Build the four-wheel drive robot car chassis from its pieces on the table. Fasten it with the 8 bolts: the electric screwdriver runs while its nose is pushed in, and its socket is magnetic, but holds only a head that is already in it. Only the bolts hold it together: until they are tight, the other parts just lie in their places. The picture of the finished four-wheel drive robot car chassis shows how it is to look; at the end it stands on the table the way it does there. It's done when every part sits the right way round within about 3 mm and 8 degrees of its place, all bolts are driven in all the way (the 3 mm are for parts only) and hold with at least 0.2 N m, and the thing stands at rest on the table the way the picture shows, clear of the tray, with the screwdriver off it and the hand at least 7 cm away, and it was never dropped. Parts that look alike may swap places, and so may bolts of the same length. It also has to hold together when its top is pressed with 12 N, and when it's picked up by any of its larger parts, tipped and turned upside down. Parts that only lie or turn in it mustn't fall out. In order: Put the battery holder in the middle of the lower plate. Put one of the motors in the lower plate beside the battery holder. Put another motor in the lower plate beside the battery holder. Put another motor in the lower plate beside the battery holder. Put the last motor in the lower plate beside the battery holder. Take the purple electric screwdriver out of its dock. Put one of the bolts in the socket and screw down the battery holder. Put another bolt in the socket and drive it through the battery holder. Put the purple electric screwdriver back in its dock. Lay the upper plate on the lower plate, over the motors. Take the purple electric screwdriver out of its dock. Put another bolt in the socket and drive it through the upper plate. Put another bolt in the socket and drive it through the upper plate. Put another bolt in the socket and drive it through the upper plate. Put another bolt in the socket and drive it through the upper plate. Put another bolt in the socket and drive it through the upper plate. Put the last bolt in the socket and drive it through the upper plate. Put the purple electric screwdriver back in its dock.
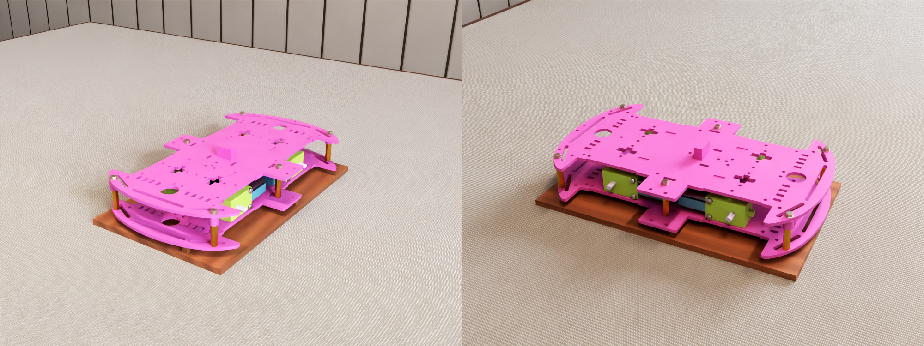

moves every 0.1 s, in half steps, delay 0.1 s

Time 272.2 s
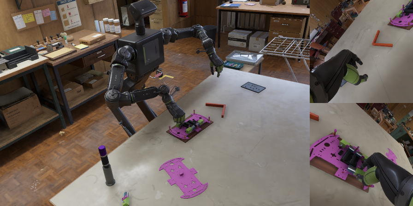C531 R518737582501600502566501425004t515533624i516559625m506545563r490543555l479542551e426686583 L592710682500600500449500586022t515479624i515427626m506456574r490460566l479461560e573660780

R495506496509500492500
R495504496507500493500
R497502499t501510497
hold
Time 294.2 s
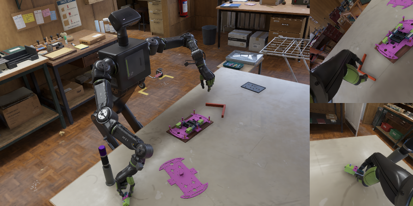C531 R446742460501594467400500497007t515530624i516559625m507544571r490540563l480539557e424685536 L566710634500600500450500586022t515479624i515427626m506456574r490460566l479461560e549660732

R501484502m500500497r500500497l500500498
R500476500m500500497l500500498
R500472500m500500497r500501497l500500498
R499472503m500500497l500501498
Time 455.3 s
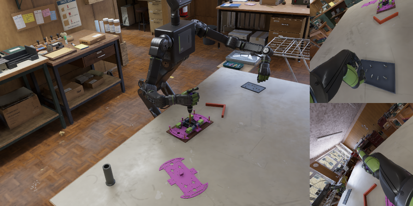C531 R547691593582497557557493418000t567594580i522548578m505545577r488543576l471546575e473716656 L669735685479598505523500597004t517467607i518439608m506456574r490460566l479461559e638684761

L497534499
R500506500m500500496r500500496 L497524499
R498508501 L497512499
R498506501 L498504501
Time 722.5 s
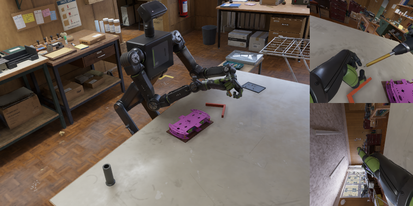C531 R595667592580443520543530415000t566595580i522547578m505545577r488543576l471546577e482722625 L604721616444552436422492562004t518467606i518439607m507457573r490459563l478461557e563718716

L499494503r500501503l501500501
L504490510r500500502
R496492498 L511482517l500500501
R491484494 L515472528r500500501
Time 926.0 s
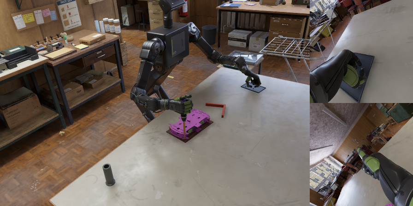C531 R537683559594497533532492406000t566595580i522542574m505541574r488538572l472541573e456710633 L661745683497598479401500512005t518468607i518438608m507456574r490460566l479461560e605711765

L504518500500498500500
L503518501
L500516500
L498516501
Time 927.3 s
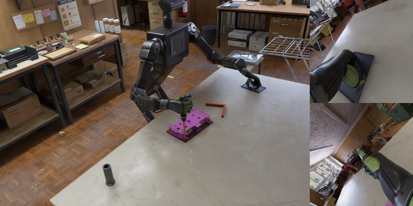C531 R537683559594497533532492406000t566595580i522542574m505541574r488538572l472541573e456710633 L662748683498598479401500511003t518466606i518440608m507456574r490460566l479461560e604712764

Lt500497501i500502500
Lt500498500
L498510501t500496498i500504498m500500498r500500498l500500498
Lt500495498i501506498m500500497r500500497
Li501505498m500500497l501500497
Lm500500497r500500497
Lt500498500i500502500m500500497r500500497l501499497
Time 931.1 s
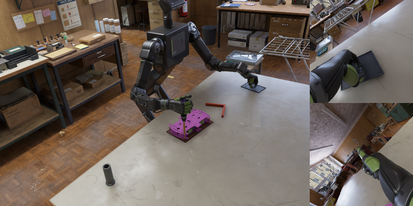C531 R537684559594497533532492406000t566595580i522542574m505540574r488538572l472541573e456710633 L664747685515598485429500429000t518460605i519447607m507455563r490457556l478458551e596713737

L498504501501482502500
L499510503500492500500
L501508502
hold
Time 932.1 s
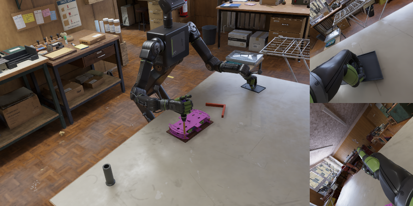C531 R537684559594497533532492406000t566595580i522542574m505540574r488538572l472541573e456710633 L664748685517598488441500419000t518460605i519447607m507455563r490457556l478458551e596711732

Lt500501500i500499500
Lt500503500i500497500
Lt500506501i499494500
Lt500508502i499492501m500501505r500502504l500502504
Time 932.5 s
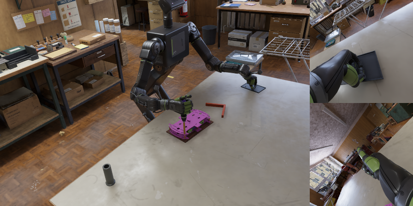C531 R537684559594497533532492406000t566595580i522542574m505540574r488538572l472541573e456710633 L664748685517598488441500419000t518460605i519446607m507455563r490457556l478458551e596711732

Lt500508503i499492501m500501506r500501504l500501503
Lt500507502i499494501m499500506r500502507l501502506
Lt499506501i499496501m499500506
Lt499504501m499500506r500501506l501501505
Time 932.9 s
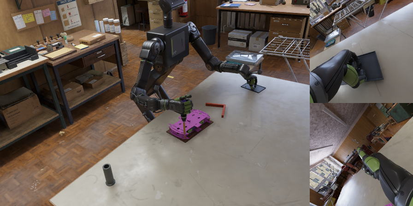C531 R537684559594497533532492406000t566595580i522542574m505540574r488538572l472541573e456710633 L664748686517598488441500419006t518468606i518437607m506456569r490459561l478460555e596711732

Lt500497499i501504499m500501504r500500503
L497502499t501489496i502510496m500500499r500500499l500500499
L497500499t501483492i503516492m500500497r500500497
L498492501t501485493i502513493m500500497l501500497
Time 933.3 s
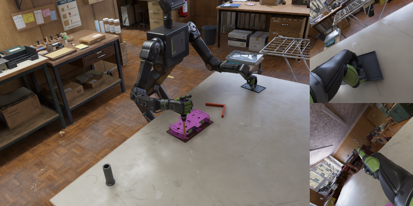C531 R537684559594497533532492406000t566595580i522542574m505540574r488538572l472541573e456710633 L664748685516598488441500419000t518463604i519442606m506457572r490460564l479461558e596712732

L501480502t499507503i499494504m500500502r500500502l500500502
L496472505m500500502r500500502l500500502
L490468506m500500502l500500503
L487466509m500500502r500500502
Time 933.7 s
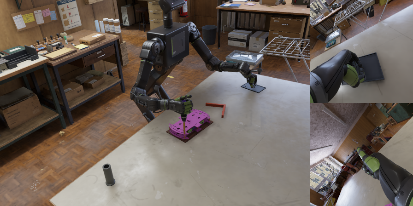C531 R537684559594497533532492406000t566595580i522542574m505540574r488538572l472541573e456710633 L663744686517598488441500419001t518465605i519441607m506457573r490460564l479461558e596711733

L487468509
L491480508t500501501
hold
hold
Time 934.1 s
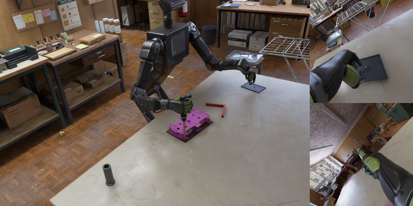C531 R537684559594497533532492406000t566595580i522542574m505540574r488538572l472541573e456710633 L661739687517598488441500419004t517467606i518439608m506457574r490460566l479461559e596712734

hold
hold
hold
hold
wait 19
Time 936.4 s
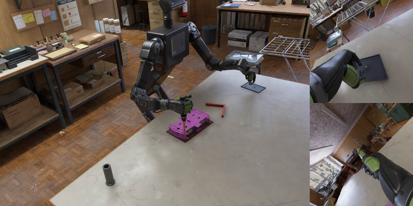C531 R537684559594497533532492406000t566595580i522542574m505540574r488538572l472541573e456710633 L661739687517598488441500419005t517467606i518439608m506457574r490460566l479461559e596712734

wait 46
L500498500500502500500
L500500500500508500500
L501500502500514500500
L501500502500522500500
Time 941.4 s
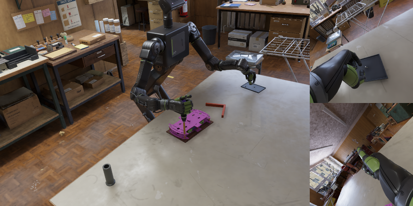C531 R537684559594497533532492406000t566595580i522542574m505540574r488538572l472541573e456710633 L661739687516598488440500420005t517467606i518439608m506457574r490460566l479461559e596712734

L503500501500534500500e509510540
L504502502500544500500
L507504503500552500500
L506502501498556501500
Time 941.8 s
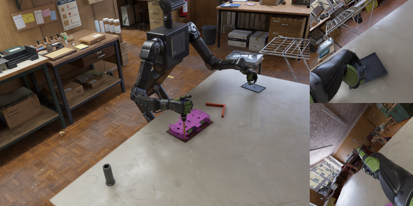C531 R537684559594497533532492406000t566595580i522542574m505540574r488538572l472541573e456710633 L662739687513598484421500438005t517467606i518439608m506457574r490460566l479461559e598714742

L504502500498558501500
L506502498497556499500
L507502500499556498500
L507502500500558500500e520486558
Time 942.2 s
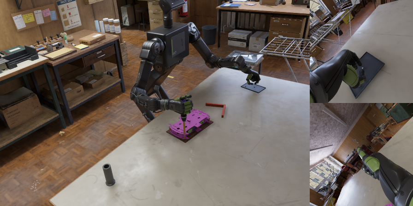C531 R537684559594497533532492406000t566595580i522542574m505540574r488538572l472541573e456710633 L663740687504598480403500477005t517467606i518439608m506457574r490460566l479461559e599716755

L506502498498558501500
L506502498498556501500
L504502500498556501500
L504502500498556501500
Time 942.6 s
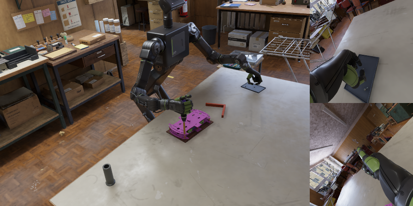C531 R537683559594497533532492406000t566595580i522542574m505540574r488538572l472541573e456710633 L664741687495598480402499521005t517467606i518439608m506457574r490460566l479461559e604712766

L506502498500558500500
L506502498499558498500
L506502498498556501500
L505504497498556501500
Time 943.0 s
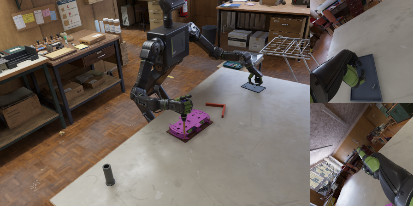C531 R537683559594497533532492406000t566595580i522542574m505540574r488538572l472541573e456710633 L664742686488598484417499556005t517467606i518439608m506457574r490460566l479461559e610706772

L505504497500558500500
L505502497500558500500
L505502497498556501500
L503502498498556501500
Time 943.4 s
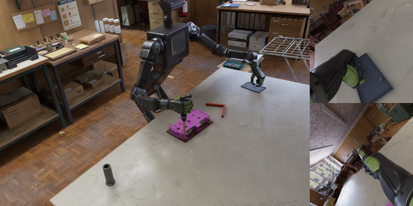C531 R537683559594497533532492406000t566595580i522542574m505540573r488538572l472541573e456710633 L665743686482598490449499586005t517467606i518439608m506457574r490460566l479461559e616700769

L503502498500554500500
L505502497501546497500
L502502496499538498500
L499500498500528500500
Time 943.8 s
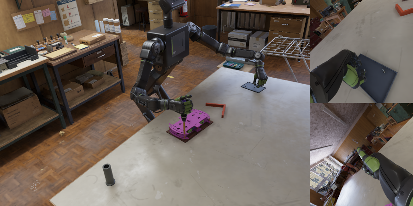C531 R538684559594497533532492406000t566595580i522542574m505540573r488538572l472541573e456710633 L667744686478598497487500599005t517467606i518439608m506457574r490460566l479461559e620695758

L500498500500516500500
L500498500500508500500
hold
hold
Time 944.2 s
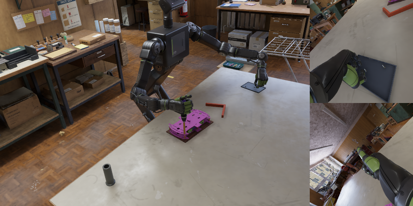C531 R538684559594497533532492406000t566595580i522542574m505540573r488538572l472541573e456710633 L667745685478598501506500600005t517467606i518439608m506457574r490460566l479461559e622692752

hold
hold
hold
hold
hold
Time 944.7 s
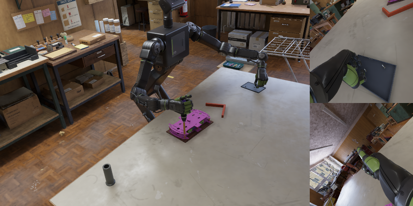C531 R538684559594497533532492406000t566595580i522542574m505540573r488538572l472541573e456710633 L667745685478598501506500600005t517467606i518439608m506457574r490460566l479461559e622691752

hold
hold
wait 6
L497500499502496499500
L500504500501488497500
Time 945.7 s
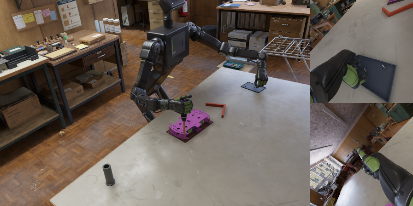C531 R538684559594497533532492406000t566595580i522542574m505540573r488538572l472541573e456710633 L667745685478598501506500600005t517467606i518439608m506457574r490460566l479461559e622691752

L501508502499486498500
L498510501500492500500
L497510499
L497510499
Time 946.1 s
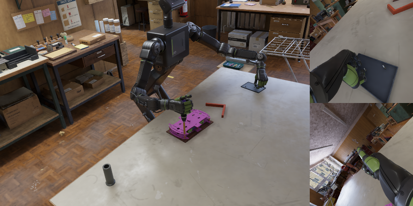C531 R538684559594497533532492406000t566595580i522542574m505540573r488538572l472541573e456710633 L667746686479598500498500600005t517467606i518439608m506457574r490460566l479461559e621694755

L498508501
L498506501
Li499500500
hold
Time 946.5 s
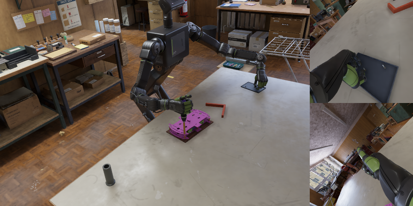C531 R537684559594497533532492406000t566595580i522542574m505540573r488538572l472541573e456710633 L667748685479598500498500600004t518467606i518439608m506457574r490460566l479461559e621694754

hold
L498504501
hold
Le493508493
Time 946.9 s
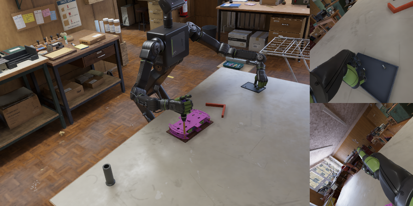C531 R537683559594497533532492406000t566595580i522542574m505540573r488538572l472541573e456710633 L667748685479598500498500600004t518467606i518439607m506457574r490460566l479461559e621694754

Lt500500501
L496504500
L493504500i499499501
L488502500
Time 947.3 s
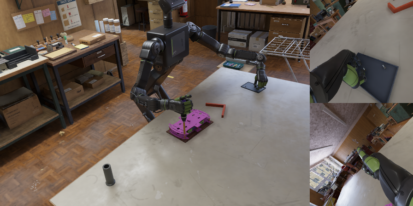C531 R537683559594497533532492406000t566595580i522542574m505540573r488538572l472541573e456710633 L667748685479598500498500600004t518467606i518439607m506457574r490460566l479461559e620695753

L488502500t500501502
L488502500
L488502500
L490502499
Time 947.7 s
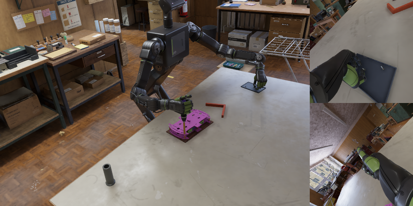C531 R537684559594497533532492406000t566595580i522542574m505540573r488538572l472541573e456710633 L666748685479598500498500600004t517467606i518439608m506457574r490460566l479461559e619696755

L490502499
L489502498
L491502496
L491502496
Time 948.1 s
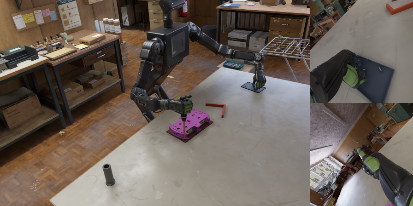C531 R537684559594497533532492406000t566595580i522542574m505540573r488538572l472541573e456710633 L664748685479598500498500600004t517467607i518439608m506457574r490460566l479461559e619697755

L491502496
L493502497t501502501
Li500500499
hold
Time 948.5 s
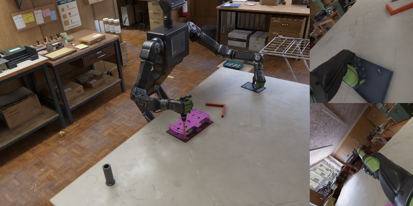C531 R537684559594497533532492406000t566595580i522542574m505540573r488538572l472541573e456710633 L663748684479598500498500600004t517467607i518438608m506457574r490460566l479461559e618697756

hold
hold
Le492512491
Lt500501500
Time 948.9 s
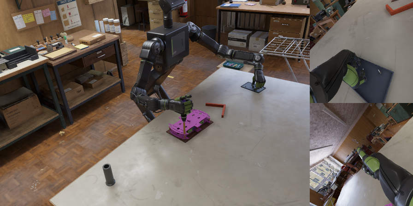C531 R537684559594497533532492406000t566595580i522542574m505540573r488538572l472541573e456710633 L663748684479598500498500600005t518467607i518438607m506457574r490460566l479461559e618697755

L496500500
L498492501
L501484502t500501501
L507472503500508500500t500500501
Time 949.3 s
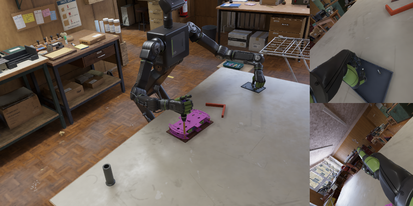C531 R538684559594497533532492406000t566595580i522542574m505540573r488538572l472541573e456710633 L663747684479598500498500600006t518468606i518438607m506457574r490460566l479461559e617699754

L513466506500516500500t500499500
L513468506500514500500
L509478506500512500500
L505486504
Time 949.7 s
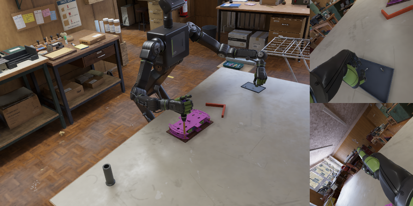C531 R538684559594497533532492406000t566595580i522542574m505540573r488538572l472541573e456710633 L665741685479598502507500600005t518468607i518438607m506457574r490460566l479461559e620695752

hold
hold
hold
hold
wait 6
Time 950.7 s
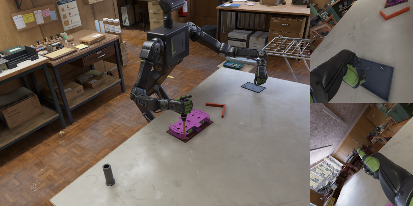C531 R538684559594497533532492406000t566595580i522542574m505540573r488538572l472541573e456710633 L666740685479598502509500600005t518467607i518438607m506457574r490460566l479461559e621693751

hold
hold
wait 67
L493504500500502500500
L483516499500504500500
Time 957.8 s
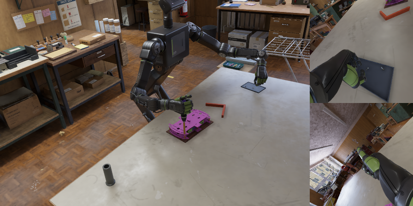C531 R538684559594497533532492406000t566595580i522542574m505540573r488538572l472541573e456710633 L666740685479598502509500600005t518467607i518438607m506457574r490460566l479461559e621693751

L480526498500506500500
L490528499500508500500
L496526500500508500500
L499518498500508500500
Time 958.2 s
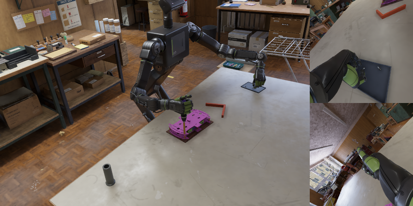C531 R537684559594497533532492406000t566595580i522542574m505540573r488538572l472541573e456710633 L663745685479598503514500599005t518467607i518438607m506457574r490460566l479461559e620695751

L500516500500506500500
L498514501
L497516502i500500501
L497512502
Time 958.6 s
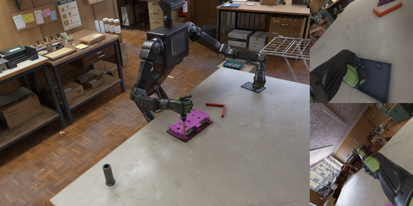C531 R537683559594497533532492406000t566595580i522542574m505540573r488538572l472541573e456710633 L663748685479598504518500598004t518467605i518439607m506457574r490460566l479461559e620694748

hold
L498516504t499500501
L498514504t498500502
L498512504
L497510502
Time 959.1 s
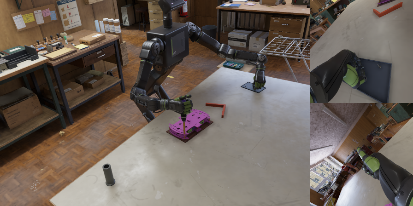C531 R537683559594497533532492406000t566595580i522542574m505540573r488538572l472541573e456710633 L663748685480598503518500598004t518467606i518439607m506457574r490460566l479461559e620694748

Li500500502
Li499500502
Lt497501502
L498512504
Lt499499501i500501501
L498512504t500499500i500502499
L498510504t501496498i501505498m500500497r500500498l500500498
Lt501494497i501506497r500500497
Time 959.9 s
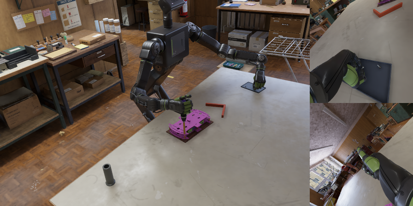C531 R537683559594497533532492406000t566595580i522542574m505540573r488538572l472541573e456710633 L663748684479598503518500598002t517466606i518441607m506457574r490460566l479461559e620694748

Lm500500497l501500497
Li500503499m500500497r500500497
Li500502500m500500497r500500497l501500498
L498506504500500500500t500499501m500500497l500500498
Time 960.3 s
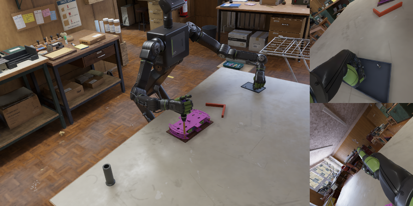C531 R537684559594497533532492406000t566595580i522542574m505540573r488538572l472541573e456710633 L663749685479598504518500598000t518460603i519446605m506457570r490460563l480461556e620694748

Lt500498501i500502501m500500497r500500497l500500498
L498508504m500500497l500500498
Lt500498500i500503500m500500497r500500497l500500498
Lt500497499m500500497l500499498
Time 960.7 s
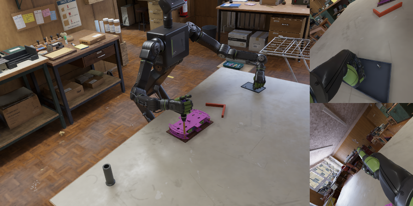C531 R537683559594497533532492406000t566595580i522542574m505540573r488538572l472541573e456710633 L663748685480598503518501598000t518460604i519446605m506457567r491460560l479461554e620694748

Lm500499498r499499498
Lm500499498l500499499
Lm500499499l500499499
Lm500499499r500499499
Ll500499499
Lr500499499
Lr500499499
Lr500498499e485514481
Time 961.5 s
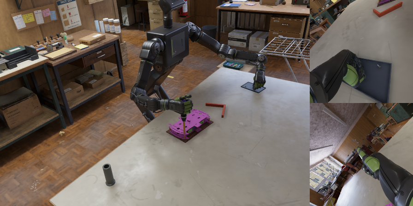C531 R537683559594497533532492406000t566595580i522542574m505540573r488538572l472541573e456710633 L663748684480598503518501598000t518460604i519446606m506455563r490459557l478458551e620694748

hold
L497508502i501503499
R500502500 L498504504
R501494502 L498500504
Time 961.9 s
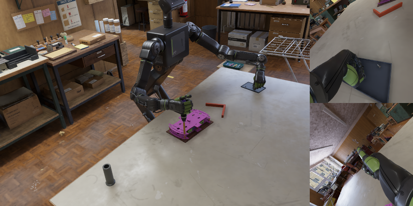C531 R537683559594497533532492406000t566595580i522542574m505540573r488538572l472541573e456710633 L663748685479598503518501598000t518460604i519447606m506455563r490457556l478458551e618695746

R499494503 L498494504
R497494502 L498490504i500504499
R497494502 L499486503t500496499
R497492502 L499486503
